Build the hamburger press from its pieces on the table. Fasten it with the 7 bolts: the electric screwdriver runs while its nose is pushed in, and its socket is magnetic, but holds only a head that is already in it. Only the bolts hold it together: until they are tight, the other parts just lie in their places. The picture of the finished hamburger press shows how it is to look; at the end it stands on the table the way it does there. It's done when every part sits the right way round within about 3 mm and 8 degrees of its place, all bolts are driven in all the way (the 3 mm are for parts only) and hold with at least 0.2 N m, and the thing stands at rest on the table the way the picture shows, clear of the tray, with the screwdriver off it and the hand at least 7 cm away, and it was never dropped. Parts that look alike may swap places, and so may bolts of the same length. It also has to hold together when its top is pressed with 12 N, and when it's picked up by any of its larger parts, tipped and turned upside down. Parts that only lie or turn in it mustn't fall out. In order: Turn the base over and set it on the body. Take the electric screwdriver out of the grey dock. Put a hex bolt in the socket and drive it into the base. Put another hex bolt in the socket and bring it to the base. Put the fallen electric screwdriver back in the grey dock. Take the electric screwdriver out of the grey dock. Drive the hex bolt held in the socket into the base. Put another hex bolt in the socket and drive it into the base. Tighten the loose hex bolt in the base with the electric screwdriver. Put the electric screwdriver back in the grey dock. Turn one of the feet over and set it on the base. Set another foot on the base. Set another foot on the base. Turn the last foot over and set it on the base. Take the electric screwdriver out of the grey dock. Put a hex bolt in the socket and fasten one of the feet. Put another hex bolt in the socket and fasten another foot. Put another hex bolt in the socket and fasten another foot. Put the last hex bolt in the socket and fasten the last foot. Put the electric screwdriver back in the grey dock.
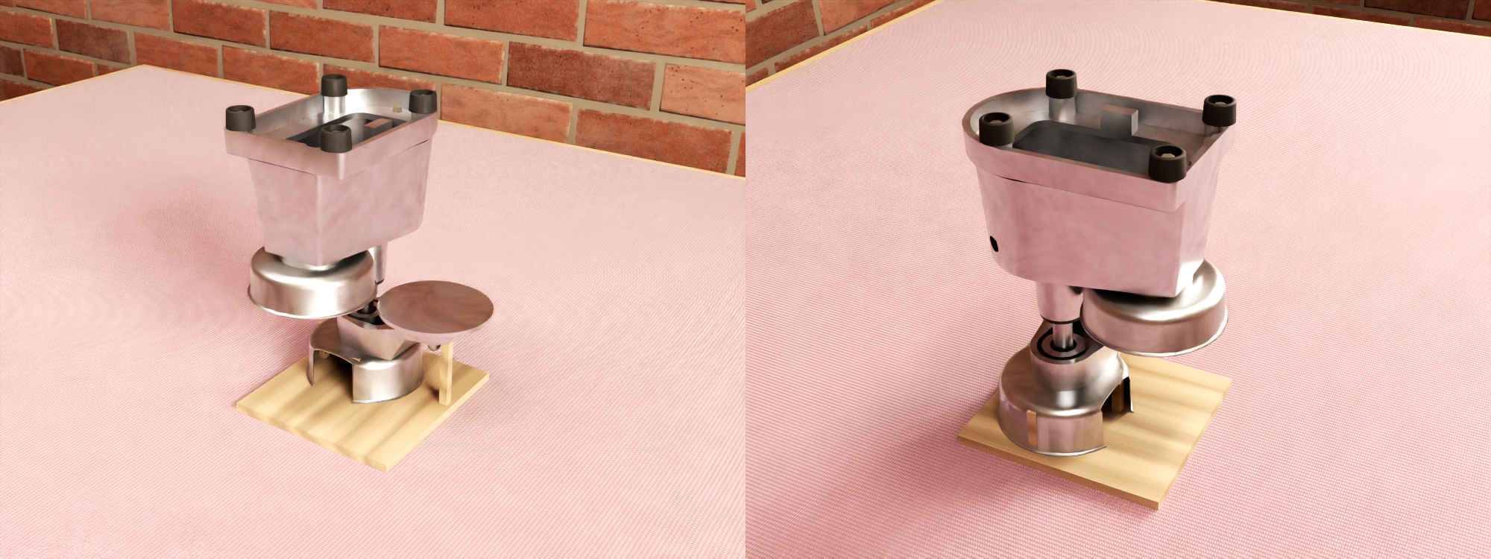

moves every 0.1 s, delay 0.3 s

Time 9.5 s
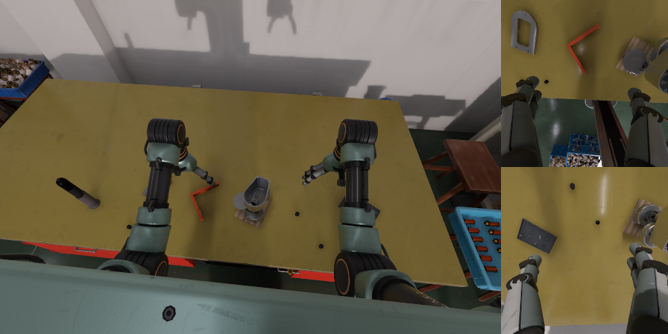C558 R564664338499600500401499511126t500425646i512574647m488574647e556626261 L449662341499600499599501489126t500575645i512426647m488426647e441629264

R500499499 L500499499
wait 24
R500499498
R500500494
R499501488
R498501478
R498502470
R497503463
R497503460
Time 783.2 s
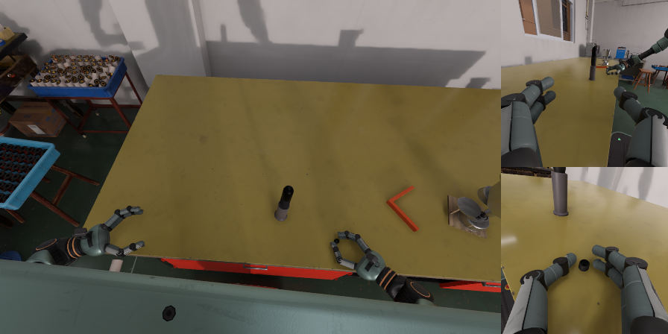C558 R574697298443534575573479565024t500479645i512519647m488520646e590620202 L414666302595498533533500405089t500554646i512447647m488448647e387612235

R503490499488498489500
R503491499486497487500
R502492499485497485500
R502493500485498485500
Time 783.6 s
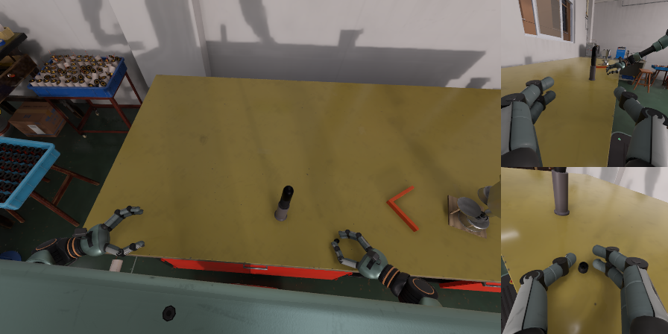C558 R574694298444545570570480569024t500479645i512520647m488520646e595615197 L414666302595498533533500405089t500554646i512447647m488448647e387612235

R502495500485498485500
R503496500484497485500
R503496500483497484500
R503495500479497480500
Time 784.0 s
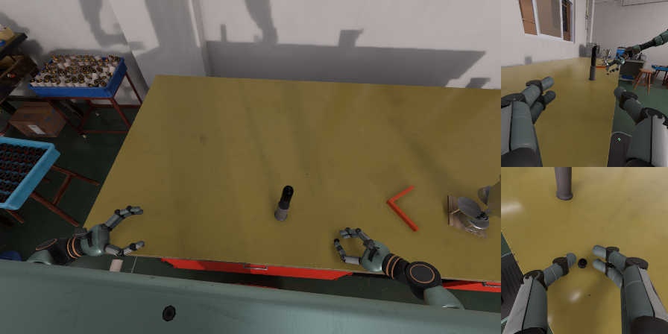C558 R575692297453569556563482576024t500479645i512520647m488520646e600612196 L414665302595498533533500405089t500554646i512447647m488448647e387612235

R504494500476496477500
R504494501476496477500
R503495500478497478500
R501496500482498483500
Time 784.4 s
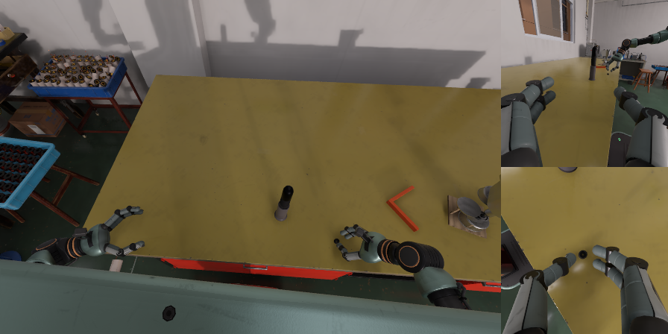C558 R577690296474592528554490584024t500479645i512520647m488520646e594618203 L414665302594498533533500405089t500554646i512447647m488448647e387612235

R500497499487498489500
R500498498493498494500
R500499498497499498500
hold
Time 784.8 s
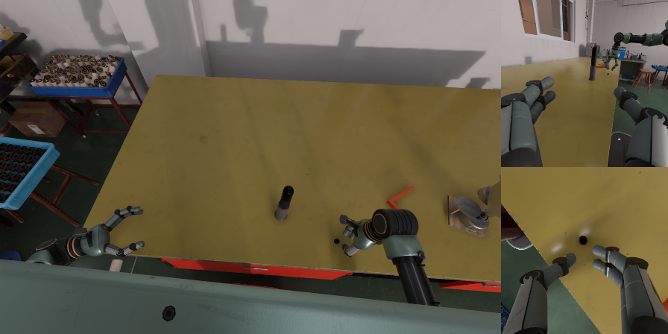C558 R579689296496600505550498587024t500479645i512520647m488520646e578628215 L414666302594498533533500405089t500554646i512447647m488448647e387611235

hold
hold
hold
hold
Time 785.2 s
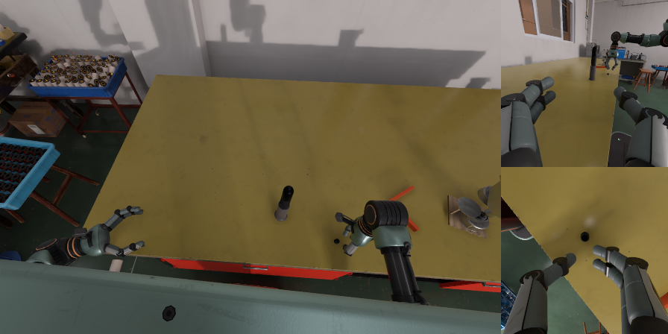C558 R579689295499600500549500587024t500479645i512520647m488520646e576629217 L414666302595498533533500405089t500554646i512447647m488448647e387611235

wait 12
R500501500
R498504501
R495507502
R492511503
R491513504501500499500
R492513503
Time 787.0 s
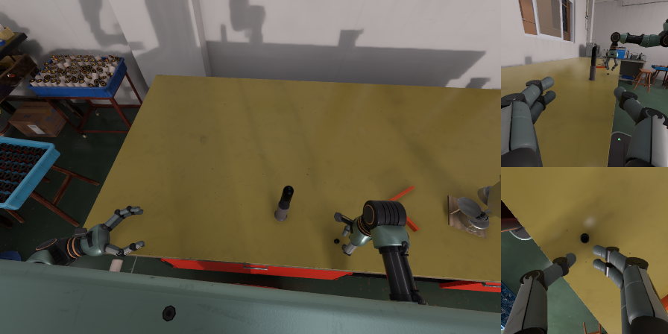C558 R578690296499600500549500587024t500479645i512520647m488520646e574630218 L414666302595498533533500405089t500554646i512447647m488448647e387611235

R494512502
R498510500
R500507499
R501505499
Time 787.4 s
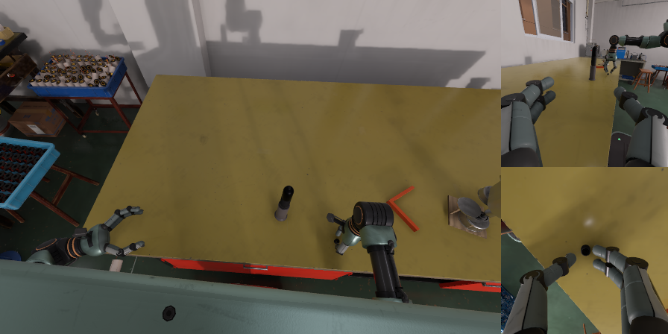C558 R574696298500600501549499587024t500479645i512520647m488520646e568631219 L414666302594498533533500405089t500554646i512447647m488448647e387611235

hold
R500501500
R500500499
hold
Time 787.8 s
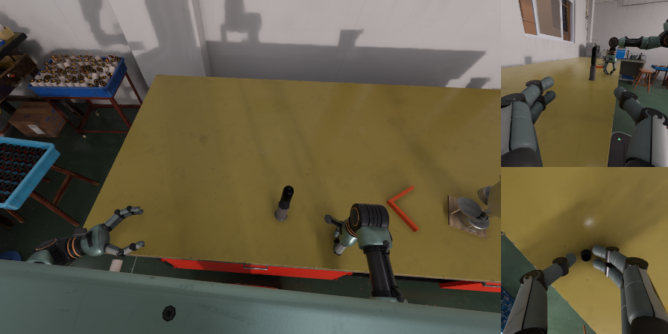C558 R574698298500600501549499587024t500479645i512520647m488520646e567631219 L414666302595498533533500405089t500554646i512447647m488448647e387611235

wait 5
Rt500502500i500498500m500499500
Rt500505500i500495500m500495500
hold
Rt500505500i500495500
Rt500505500i500495500m500495500
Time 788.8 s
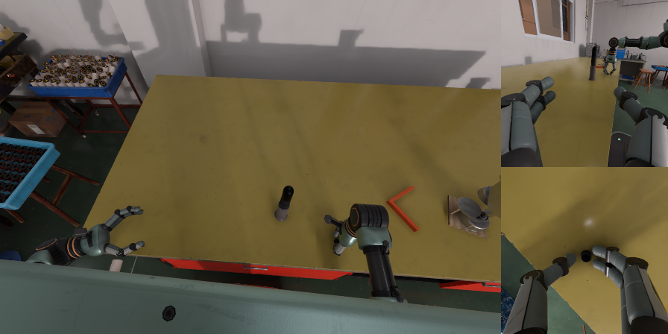C558 R574698298500600501549499587023t500480645i512519647m488520646e567631219 L414666302595498533533500405089t500554646i512447647m488448647e387611235

Rt500505500i500495500m500495500
Rt500505500i500495500
Rt500500499i500499500m500495500
Rt500502499i500498499m500499500
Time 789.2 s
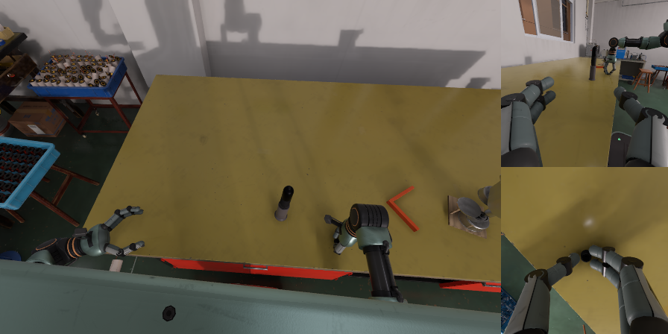C558 R574698298500600501549499587011t500486645i512513647m488514646e567631219 L414666302595498533533500405089t500554646i512447647m488448647e387611235

Rt500505498i500496498m500497499
Rt500509496i500493497m500496497
Rt500510496m500495497
Rm500494498
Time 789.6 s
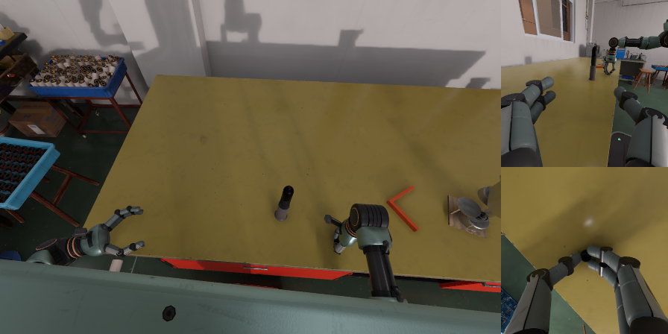C558 R574698298500600501549499587008t500486645i512512647m488511647e567631219 L414666302595498533533500405089t500554646i512447647m488448647e387611235

Rt500508497m500494498
Ri500493497
hold
hold
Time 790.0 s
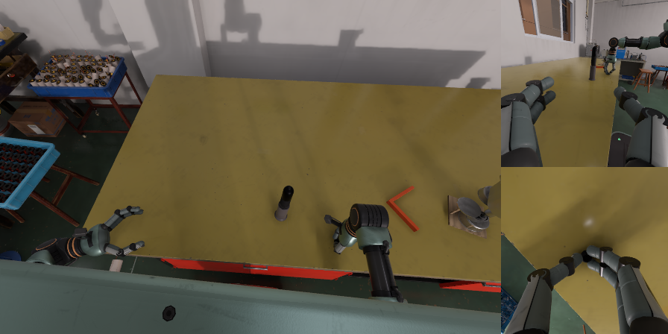C558 R574699298500600501549499587006t500489645i512511646m488511646e567631219 L414666302595498533533500405089t500554646i512447647m488448647e387611235

Ri500493498
R501500499
hold
hold
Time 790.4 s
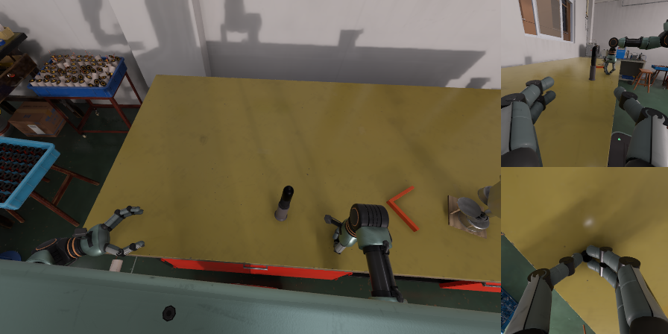C558 R574699298500600501549499587006t500489645i512511646m488511646e567631219 L414666302595498533533500405089t500554646i512447647m488448647e387611235

hold
hold
R501498500t500506498i500494498m500495498
R501496500t500505498i500495498
R501491500m500496498
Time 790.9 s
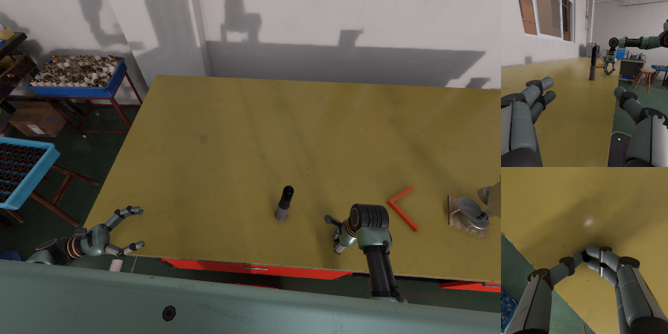C558 R574699298500600501549499587006t500489645i512511647m488511646e568631219 L414666302595498533533500405089t500554646i512447647m488448647e387611235

R500487499t500504498i500496498
R500486499t500504499m500497499
R500489499
R501493499
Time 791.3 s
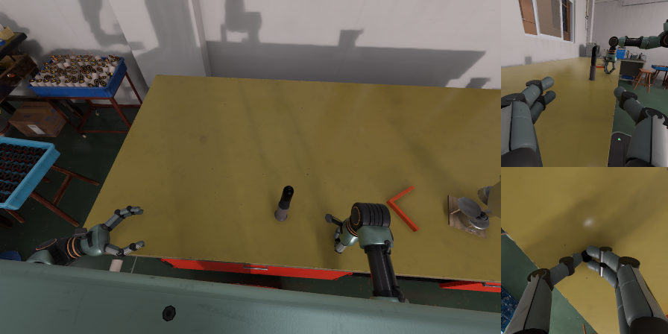C558 R574695298500600501549499587006t500488645i512511647m488511646e568631219 L414666302595498533533500405089t500554646i512447647m488448647e387611235

Ri500497499
hold
hold
hold
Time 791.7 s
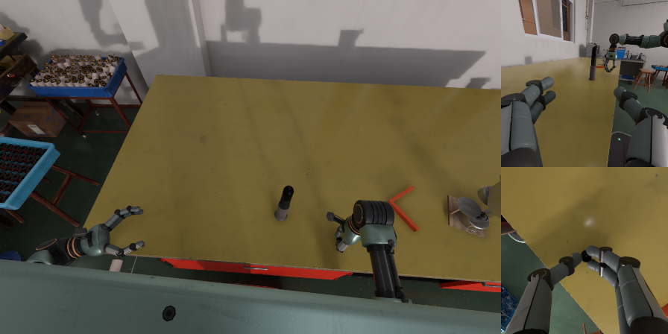C558 R574692298500600501549499587007t500488646i512511646m488511646e569631219 L414666302595498533533500405089t500554646i512447647m488448647e387611235

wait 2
B500494500
B500482500
B500466500
B500454500
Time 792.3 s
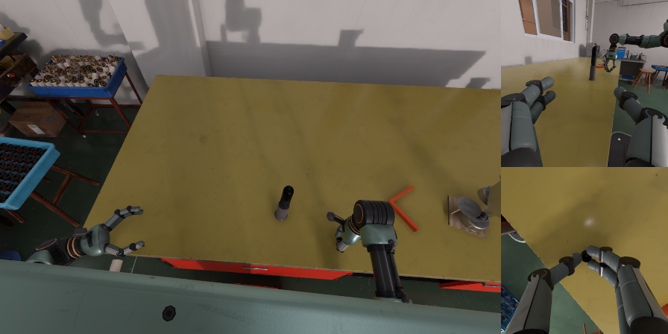C558 R574692298500600501549499587007t500488646i512511646m488511646e569631219 L414666302595498533533500405089t500554646i512447647m488448647e388611235

B500443500
R503500499 B501437500
B501436500
B500439501
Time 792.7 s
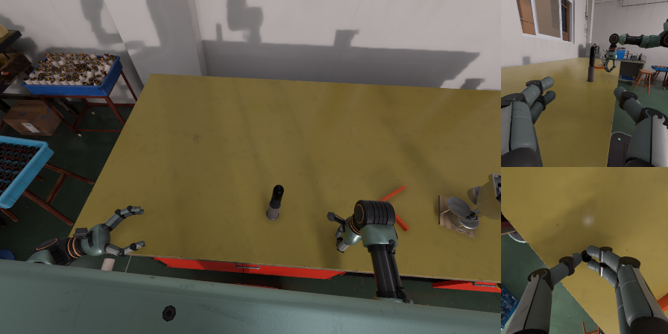C558 R576692297500600501549499587007t500488646i512511646m488511646e574631218 L415666302595498532533500405089t500554646i512447647m488448647e391611234

B500443501
Rm500498499 B500452500
B500464500
B500478500
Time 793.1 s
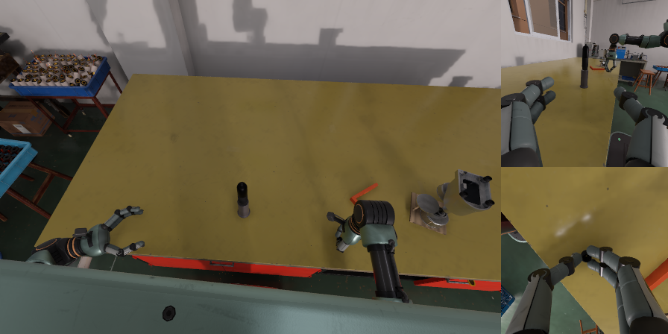C558 R574693297500600501549499587007t500488646i512511646m488511646e571631218 L413665302594498533533500406089t500554646i512447647m488448647e389611235

Rm500497499
hold
hold
hold
